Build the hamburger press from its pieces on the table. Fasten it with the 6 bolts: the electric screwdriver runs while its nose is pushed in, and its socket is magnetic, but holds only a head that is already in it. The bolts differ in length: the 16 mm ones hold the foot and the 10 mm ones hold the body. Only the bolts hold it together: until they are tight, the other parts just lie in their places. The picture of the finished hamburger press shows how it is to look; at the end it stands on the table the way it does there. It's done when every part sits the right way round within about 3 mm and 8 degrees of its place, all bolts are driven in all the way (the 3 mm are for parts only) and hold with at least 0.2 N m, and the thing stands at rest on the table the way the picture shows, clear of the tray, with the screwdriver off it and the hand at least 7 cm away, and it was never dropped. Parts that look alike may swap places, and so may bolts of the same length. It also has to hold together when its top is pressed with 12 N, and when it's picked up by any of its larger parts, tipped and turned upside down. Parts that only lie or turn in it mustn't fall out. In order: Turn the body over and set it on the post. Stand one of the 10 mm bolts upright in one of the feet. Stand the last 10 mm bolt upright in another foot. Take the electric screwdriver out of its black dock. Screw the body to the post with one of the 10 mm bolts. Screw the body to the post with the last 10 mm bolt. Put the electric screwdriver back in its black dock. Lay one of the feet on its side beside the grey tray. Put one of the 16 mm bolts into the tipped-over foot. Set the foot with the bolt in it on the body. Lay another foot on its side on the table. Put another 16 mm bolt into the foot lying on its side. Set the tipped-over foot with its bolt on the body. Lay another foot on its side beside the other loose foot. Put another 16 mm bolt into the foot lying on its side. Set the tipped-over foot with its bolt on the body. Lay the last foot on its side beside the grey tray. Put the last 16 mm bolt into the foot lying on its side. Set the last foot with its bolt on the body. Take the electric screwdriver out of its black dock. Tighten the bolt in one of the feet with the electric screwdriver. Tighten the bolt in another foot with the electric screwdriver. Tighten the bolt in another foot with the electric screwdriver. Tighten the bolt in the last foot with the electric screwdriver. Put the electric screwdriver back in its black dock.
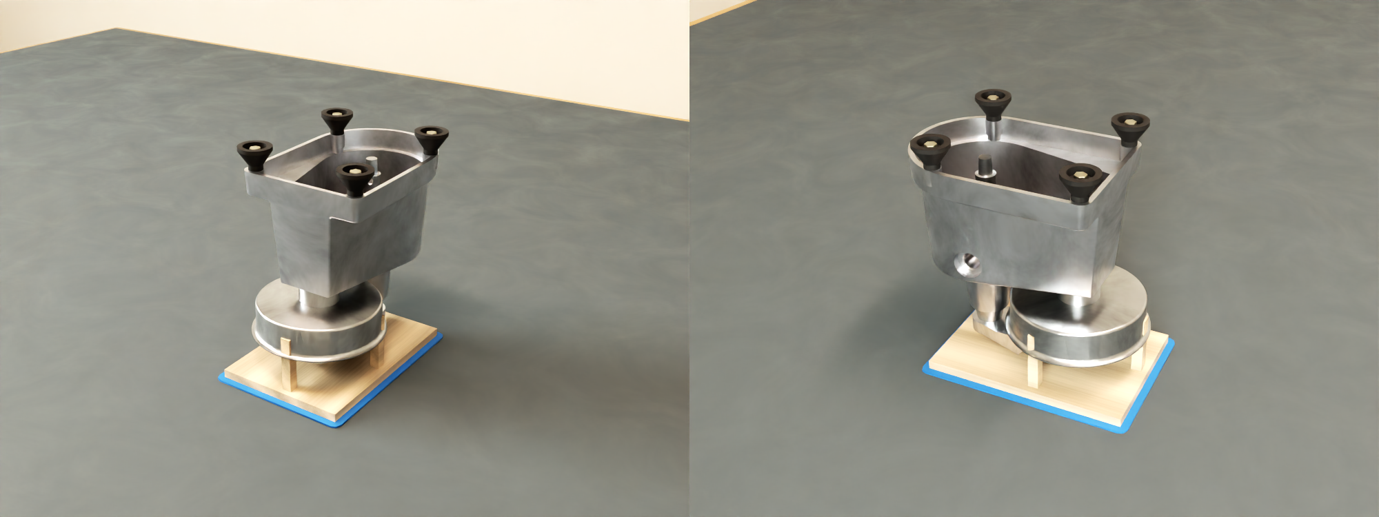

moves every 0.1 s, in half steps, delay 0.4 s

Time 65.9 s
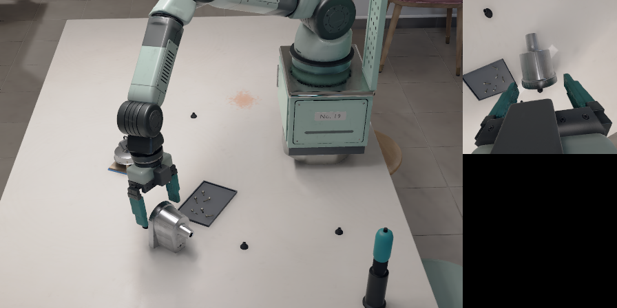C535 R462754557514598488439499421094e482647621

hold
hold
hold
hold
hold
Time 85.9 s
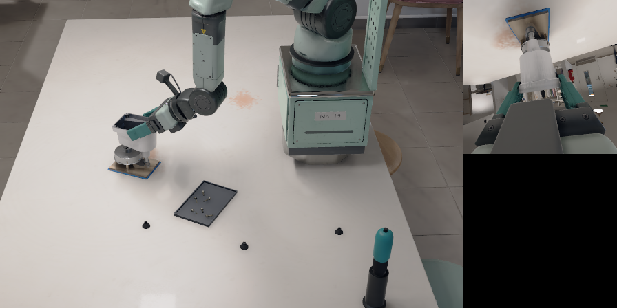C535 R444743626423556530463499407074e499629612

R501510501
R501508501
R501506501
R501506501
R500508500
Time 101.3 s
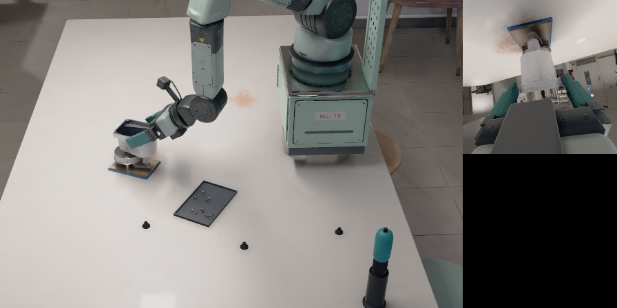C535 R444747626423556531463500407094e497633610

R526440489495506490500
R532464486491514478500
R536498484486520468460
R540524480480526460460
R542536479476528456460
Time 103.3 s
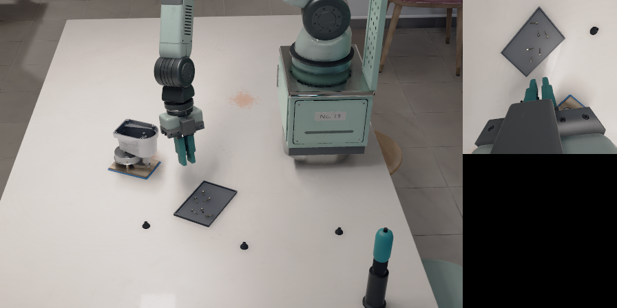C535 R476756605511597476411499455012e482629658

R520532481470516491500
R512532490483508495500
R504524498
R500512500
R500504500500502500500
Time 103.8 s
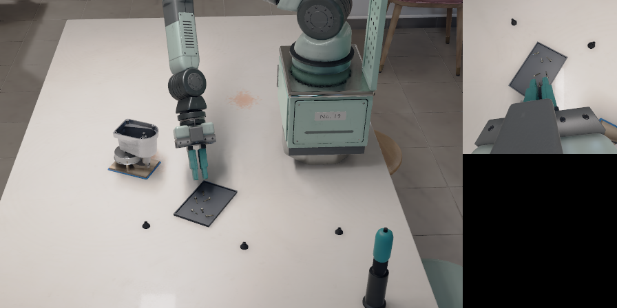C535 R484763597513577438402499478012e475654685

hold
R503500500500500500500
hold
hold
R500500500
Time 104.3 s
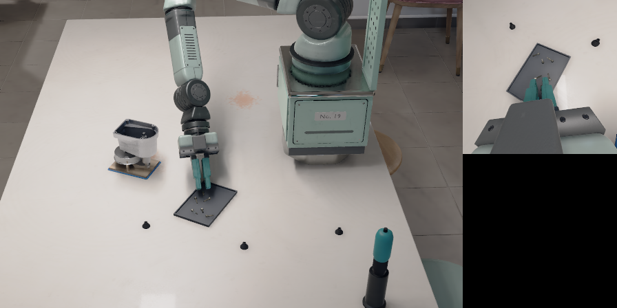C535 R485768595512572431402500482012e474665689

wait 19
R499504499
R499506499
R499510499
R499510499
R500508500
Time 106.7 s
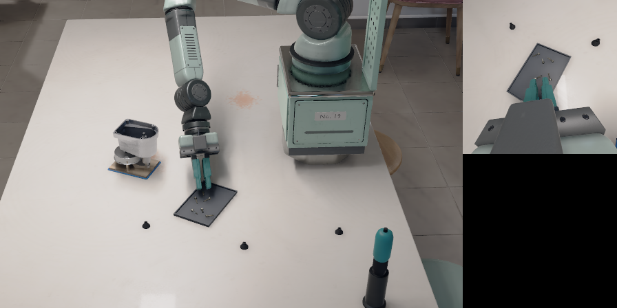C535 R485768595512572431402500482012e474665689

R499506501
R499506501
hold
R500504500
R500504500
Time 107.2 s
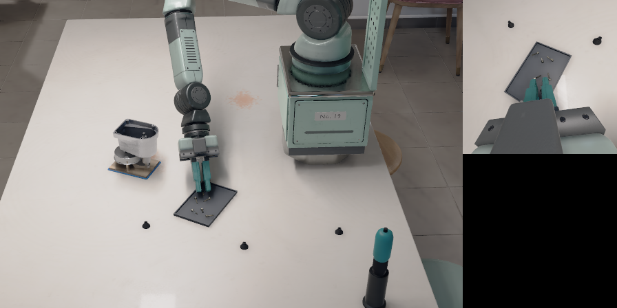C535 R485770595512572431402500482012e474667689

R500504500
R500500500
hold
hold
hold
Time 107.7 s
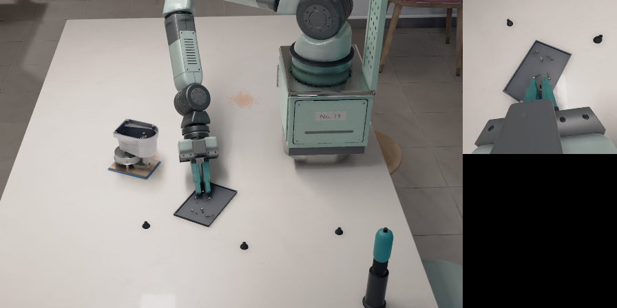C535 R485771595512572431402500482012e473668689

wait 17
R500500500500500500488
hold
hold
hold
hold
hold
hold
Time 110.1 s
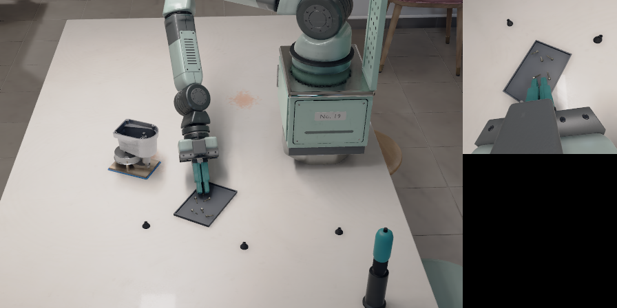C535 R485771595512572431402500482006e473668689

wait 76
R500490500
R500476497503498503500
R493470490512494508500
R484472479523486513500
R476484470533480520500
R469496463541476527500
R463502460545476531500
R462502459547474532500
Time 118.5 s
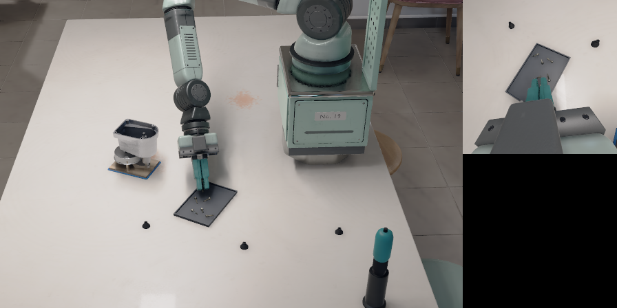C535 R484767594512574434402498481006e473661685

R460500461545474531500
R460500458545474531500
R459500459547476532500
R460500461547474532500
R460496461547474532500
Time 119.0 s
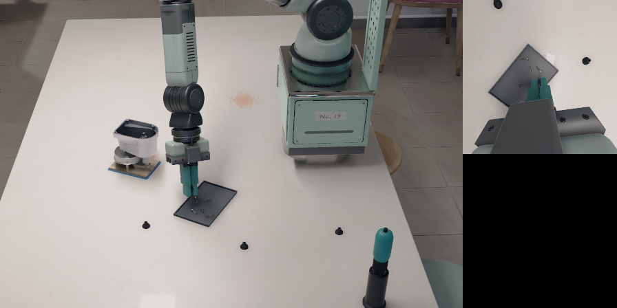C535 R477766586503594465410488459006e481636639

R457496461548474531500
R457496461545474531500
R459498462545474531500
R466508466538478527500
R475520477531484520500
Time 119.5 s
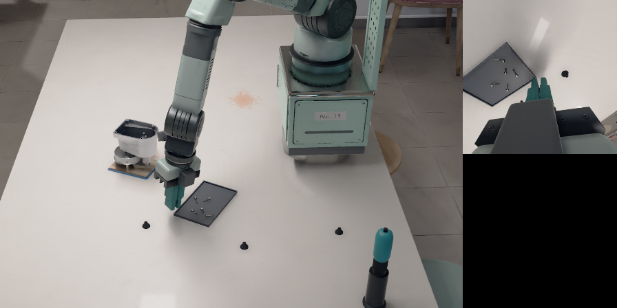C535 R466765575481598503426487434006e503636601

R484526488519490512500
R491526495
R497518500
hold
hold
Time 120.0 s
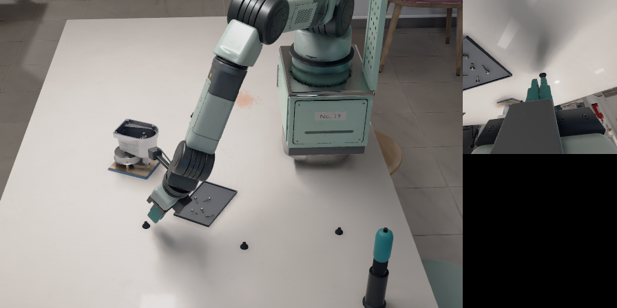C535 R457766566456585529443498418006e517650583

hold
hold
hold
hold
hold
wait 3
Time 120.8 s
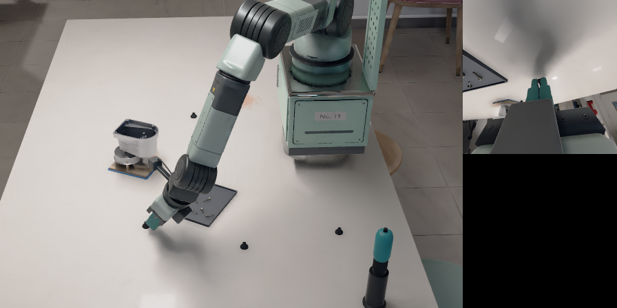C535 R456770565454583531445500417006e518655581

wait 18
R496500502
R493500505
R490500505
R490500505
R490500505
R493502505
hold
R499504501
R500504500
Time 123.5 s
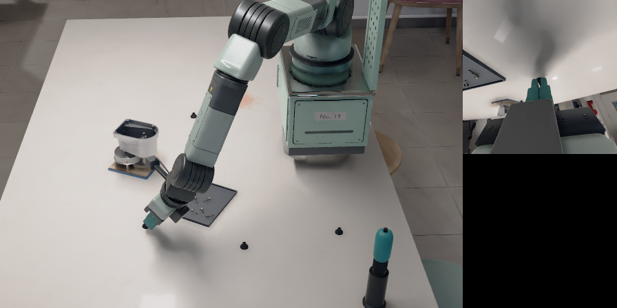C535 R455770566454583531445500417006e516655582

R500506500
R500504500
R500504500
hold
R500502500
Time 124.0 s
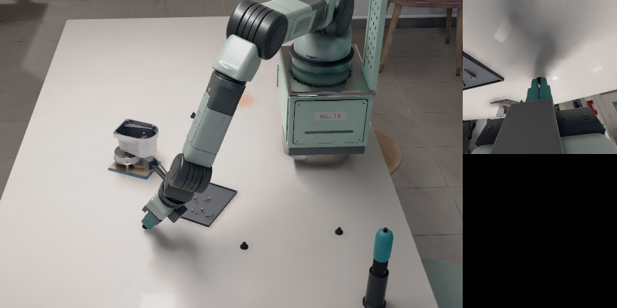C535 R454770567454583531445500417006e516656582

hold
hold
hold
hold
hold
hold
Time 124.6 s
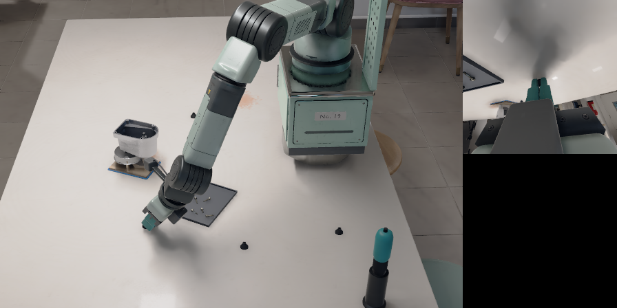C535 R454771567454583531445500417006e516657582

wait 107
R500500500500500500515
R500500500500500500512
hold
hold
R500496500
R501482501500502500500
R509470505497506497505
R522464515490514493500
R539470525482524487500
